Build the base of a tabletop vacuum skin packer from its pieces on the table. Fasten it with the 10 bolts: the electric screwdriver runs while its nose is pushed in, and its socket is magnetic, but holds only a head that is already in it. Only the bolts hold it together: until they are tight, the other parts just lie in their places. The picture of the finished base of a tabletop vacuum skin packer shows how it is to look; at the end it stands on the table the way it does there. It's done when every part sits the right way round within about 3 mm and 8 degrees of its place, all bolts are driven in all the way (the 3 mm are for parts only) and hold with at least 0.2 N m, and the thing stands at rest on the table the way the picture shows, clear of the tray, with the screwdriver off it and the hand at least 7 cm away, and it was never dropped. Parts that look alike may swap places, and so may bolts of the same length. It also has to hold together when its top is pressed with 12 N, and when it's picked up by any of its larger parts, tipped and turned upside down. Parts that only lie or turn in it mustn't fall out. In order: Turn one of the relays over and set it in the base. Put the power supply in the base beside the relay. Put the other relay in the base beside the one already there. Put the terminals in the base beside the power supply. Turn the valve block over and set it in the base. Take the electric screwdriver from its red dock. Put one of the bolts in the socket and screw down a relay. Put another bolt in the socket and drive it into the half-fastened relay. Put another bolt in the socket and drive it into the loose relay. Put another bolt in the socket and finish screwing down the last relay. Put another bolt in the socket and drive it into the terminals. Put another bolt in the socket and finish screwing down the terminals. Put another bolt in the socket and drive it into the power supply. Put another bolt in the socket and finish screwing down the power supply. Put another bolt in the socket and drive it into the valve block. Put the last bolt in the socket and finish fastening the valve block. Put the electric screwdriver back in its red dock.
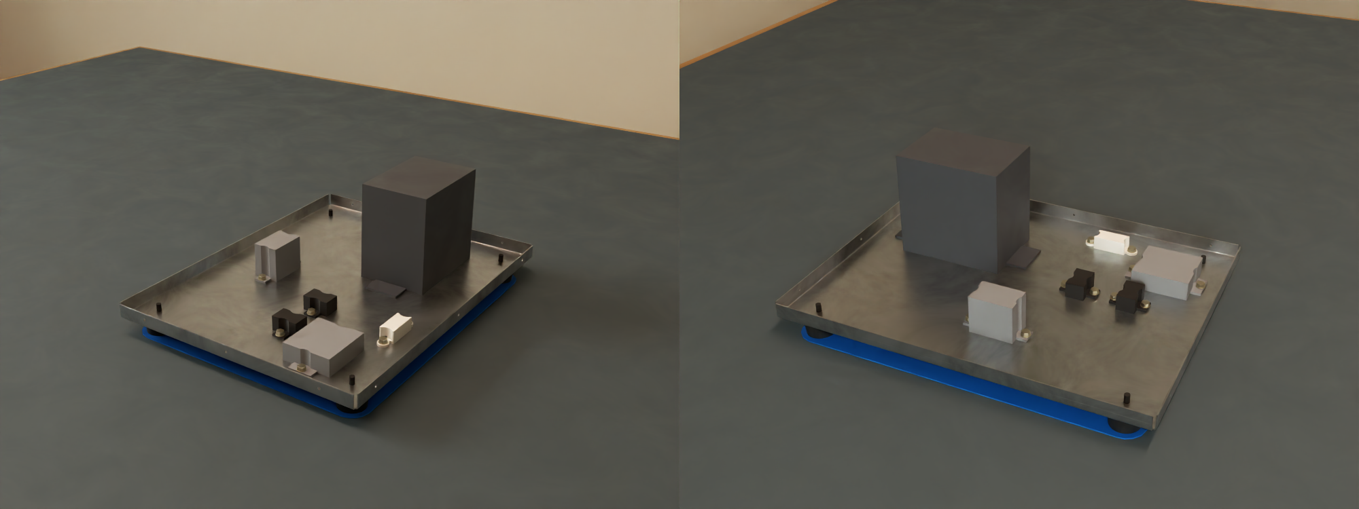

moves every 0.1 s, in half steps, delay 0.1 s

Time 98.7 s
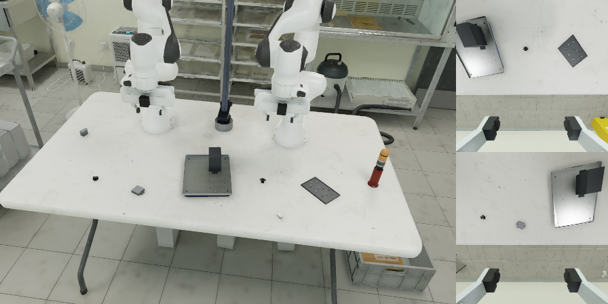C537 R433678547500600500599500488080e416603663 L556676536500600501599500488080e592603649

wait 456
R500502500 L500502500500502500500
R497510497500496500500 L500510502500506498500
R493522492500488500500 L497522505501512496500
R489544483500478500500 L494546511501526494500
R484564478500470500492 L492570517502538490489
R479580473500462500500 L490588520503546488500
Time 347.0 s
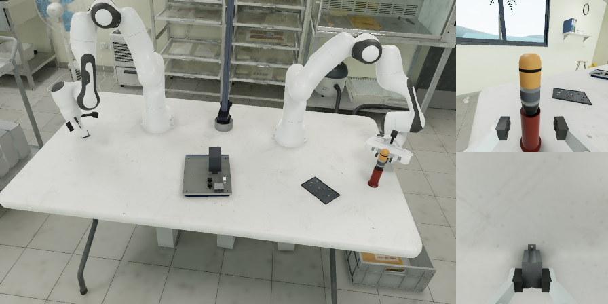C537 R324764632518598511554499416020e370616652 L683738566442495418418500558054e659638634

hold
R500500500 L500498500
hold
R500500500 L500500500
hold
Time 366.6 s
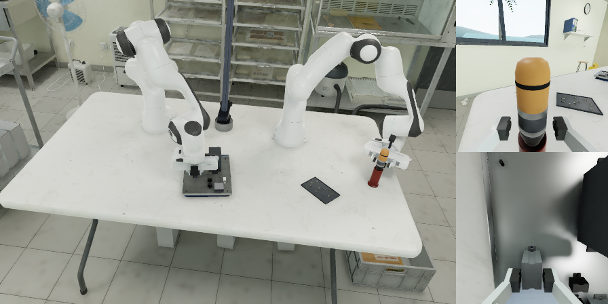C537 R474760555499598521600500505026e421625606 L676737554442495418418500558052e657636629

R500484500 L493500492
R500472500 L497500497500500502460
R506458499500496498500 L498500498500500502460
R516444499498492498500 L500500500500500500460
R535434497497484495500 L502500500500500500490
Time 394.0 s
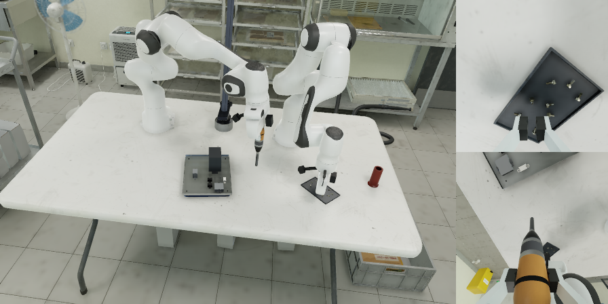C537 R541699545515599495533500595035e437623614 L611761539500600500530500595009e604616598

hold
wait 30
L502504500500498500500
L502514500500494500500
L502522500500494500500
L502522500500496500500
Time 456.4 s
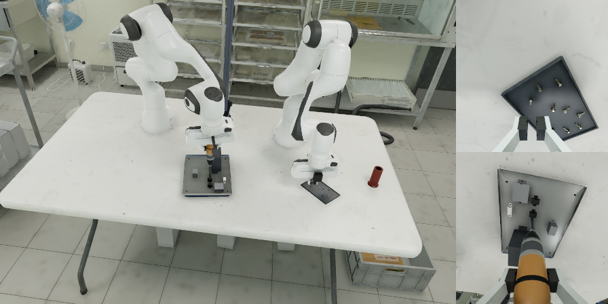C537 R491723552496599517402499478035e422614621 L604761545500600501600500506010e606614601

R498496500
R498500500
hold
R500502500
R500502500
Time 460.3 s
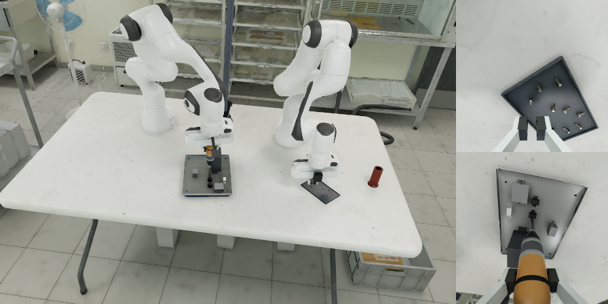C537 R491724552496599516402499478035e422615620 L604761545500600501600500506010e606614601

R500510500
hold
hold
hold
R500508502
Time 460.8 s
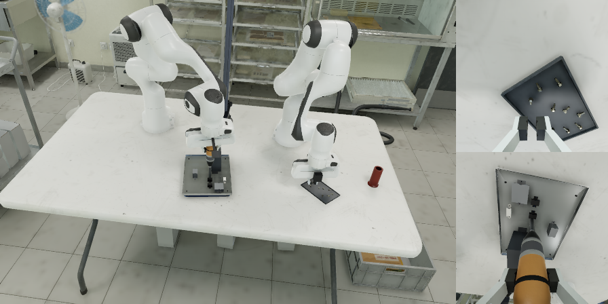C537 R491725552495599517402499478035e422615620 L604761545500600501600500506010e606614601

hold
hold
hold
hold
hold
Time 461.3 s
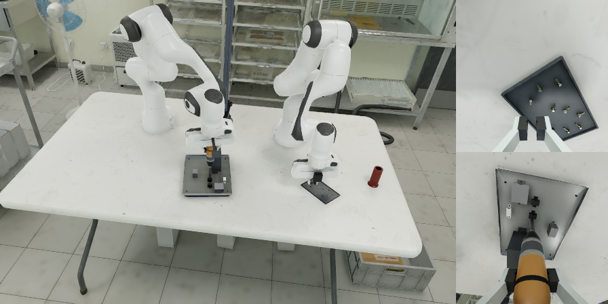C537 R491725552495599516402499478035e422615620 L604761545500600501600500506010e606614601

R498508502
hold
R500508500
hold
hold
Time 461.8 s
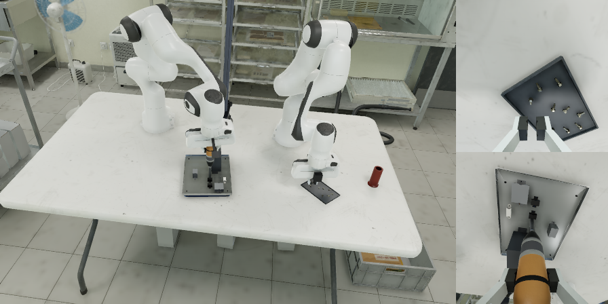C537 R491725552495598517402499478035e422615619 L604761545500600501600500506010e606614601

hold
hold
R498508502
hold
hold
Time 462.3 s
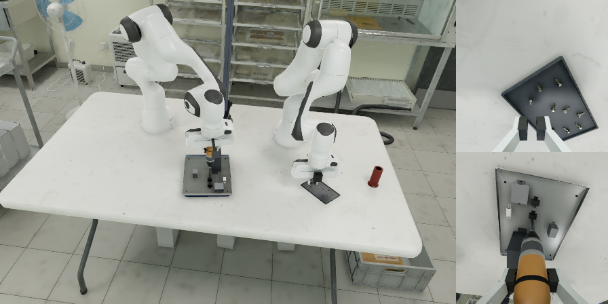C537 R491725552496599517402499478035e422615619 L604761545500600501600500506010e606614601

hold
hold
hold
hold
R500508502
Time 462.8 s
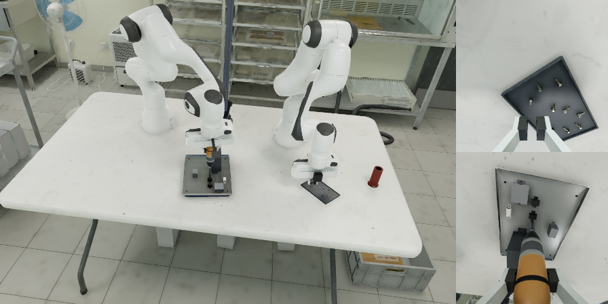C537 R491725552496599517402499478035e422615619 L604761545500600501600500506010e606614601

hold
hold
hold
hold
hold
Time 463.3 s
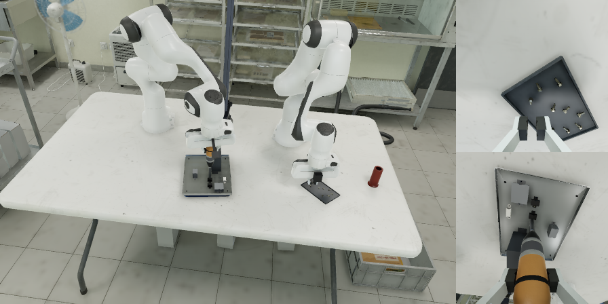C537 R491726552495599516402499478035e422615619 L604761545500600501600500506010e606614601

R500508502
hold
hold
hold
hold
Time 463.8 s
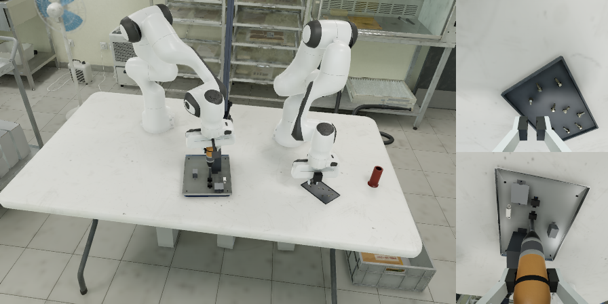C537 R491726552495599516402499478035e422615619 L604761545500600501600500506010e606614601

R500508500
hold
hold
hold
R500508502
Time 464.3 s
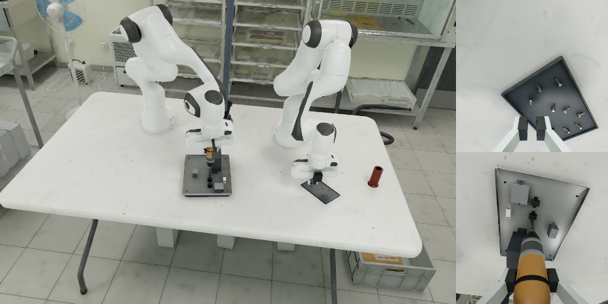C537 R491726552495598517402499478035e422616619 L604761545500600501600500506010e606614601

hold
hold
hold
hold
hold
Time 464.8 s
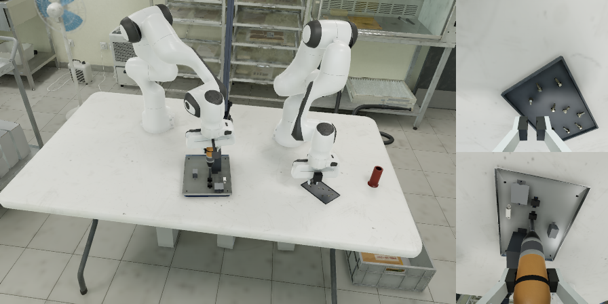C537 R491726552495599517402499478035e422616619 L604761545500600501600500506010e606614601

Re488506489
hold
hold
hold
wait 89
R500506502 L500504500
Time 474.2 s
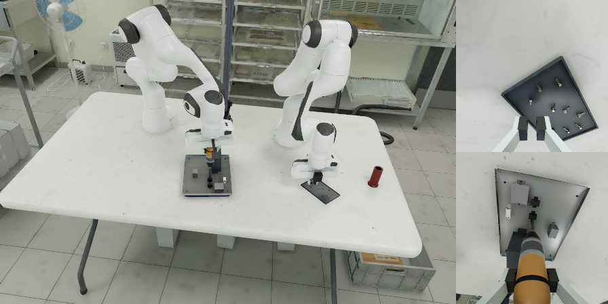C537 R491726552495599517402499478035e421616618 L604761545500600501600500506010e606614601

R500502502 L498514500500504500500
R500496502 L496522499500506500500
R500492502 L498522498
R500486502 L500520500500502500500
R500472502 L500514500
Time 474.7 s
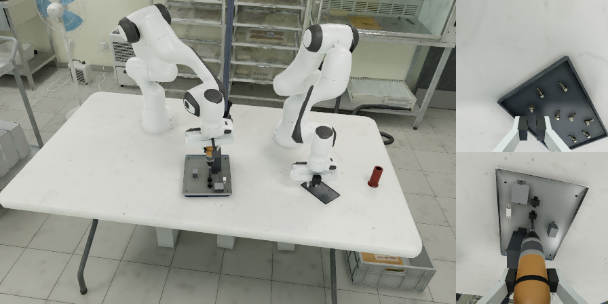C537 R490724552496599516402499478035e421615620 L604766545500600501600500503010e606617596

R500466502 L498510500
R500472502
R500484502 L500504502
hold
R500496500
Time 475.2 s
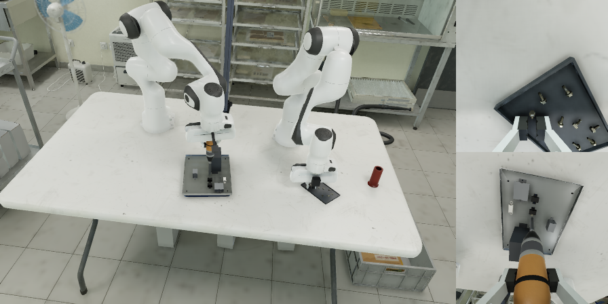C537 R490719552496599516402499478035e421613623 L604767545500600501600500502010e606618594

hold
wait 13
L500500498500500500490
hold
hold
hold
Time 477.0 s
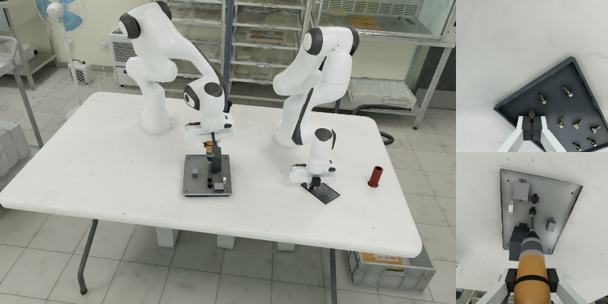C537 R490719552496599516402499478035e421613623 L604767545500600501600500502002e606618594

hold
hold
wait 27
R511494498 L500498502
R528486496 L500492502
R553474491 L497484497504496499500
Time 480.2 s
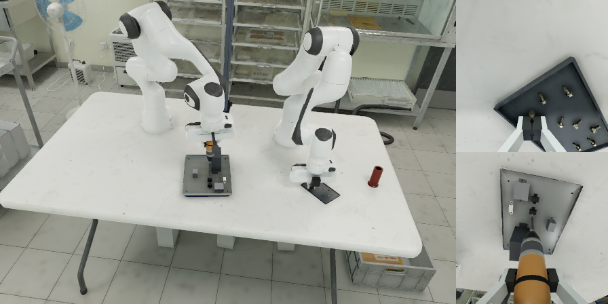C537 R492718552496599517402499478035e422614622 L604767545500600501600500502002e606618595

R579462486 L489476494513490497500
R581462487 L474472488529480496500
R561470491 L454472484548468496500
R542480493 L436474482562456497500
R538482494 L418478482569450501500
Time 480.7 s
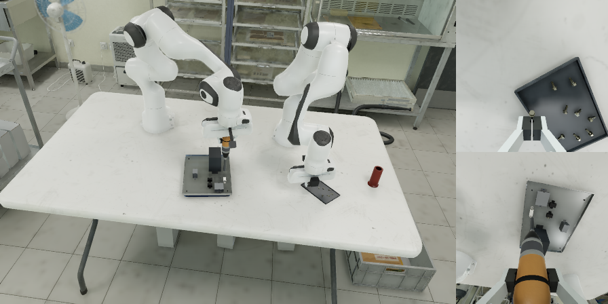C537 R509710549495599516402499478035e427619615 L597761543501596526598493521002e603617595

R538482494 L405478484571444505500
R538480494 L397478486566442506500
R538482496 L390478491557438510500
R538482496 L384482498548432514500
R538482496 L383482504532426521500
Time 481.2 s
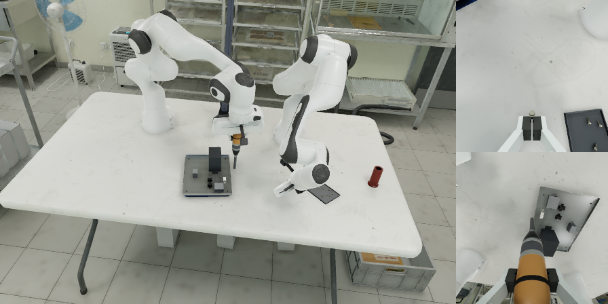C537 R520705548495599517402499478035e431623611 L570755539470568567575474561002e603629581

R538480494 L385482510514422530500
R536482493 L397482515501420535500
R528486496 L415482517492422539500e538478533
R521490496 L429482517487424540500e554492526
R517492497 L441484520483428539500
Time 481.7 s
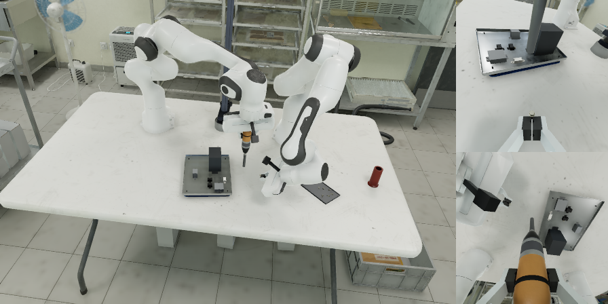C537 R528702547495599517402499478035e436627608 L544750542420547536532482593002e608626585

R515492497 L449488520480436537500
R515492497 L464492515484454527500e529516496
R513492497 L480494508490474516500
R509494498 L493498503496490507500
hold
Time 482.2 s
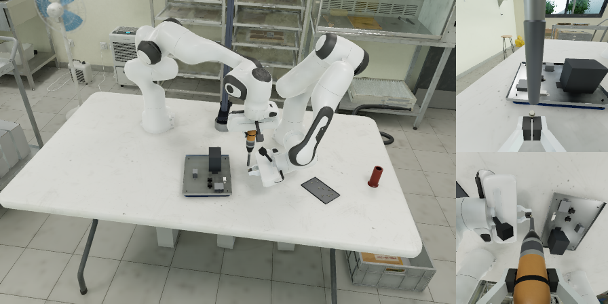C537 R532700546495599517402499478035e439630607 L532746546404523486485500599002e618628587

hold
hold
R500498500
hold
hold
L500500500500498500500
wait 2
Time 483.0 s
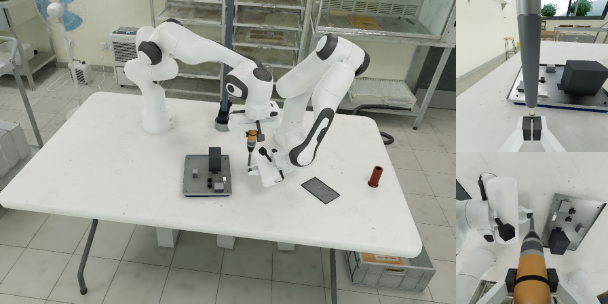C537 R532700546496599516402499478035e439630607 L532747546404522485484500599002e618629586

hold
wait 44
R500502500
R498508500
R498514502
R498514500
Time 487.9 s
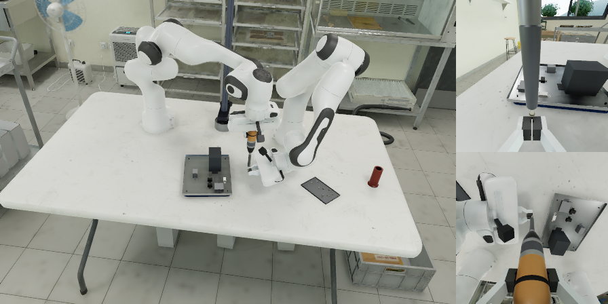C537 R532701546496599516402499478035e438630607 L532747546404522485484500599002e618629587

R500510500
R500508500 L500498500
R500506500
R500504500
R500502500
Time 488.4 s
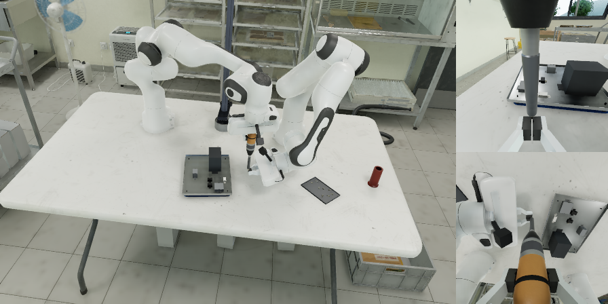C537 R532704546496599516402499478035e438630606 L532746546404522485484500599002e618628587

hold
R500502500
hold
R500502500500510500500
R502500500500526500500
